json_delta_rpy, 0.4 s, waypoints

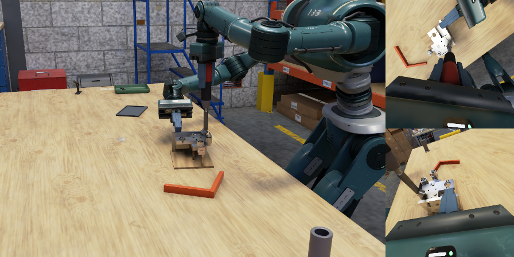R 528 69 844, -6 93 -37, 100 7 0, 0. L 444 90 991, 0 1 -100, -68 -73 -1, 31. Base. Camera 585 1378 1267, -7 -95 -31, -100 7 1

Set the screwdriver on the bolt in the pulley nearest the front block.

{"right": {"position": {"x": 0.0, "y": -0.5, "z": -3.9}, "rotation": {"roll": -0.6, "pitch": 0.2, "yaw": 0.0}}, "left": {"position": {"x": 3.3, "y": 2.5, "z": -3.4}, "rotation": {"roll": -0.2, "pitch": 0.4, "yaw": 0.0}, "grip": 0.00}}
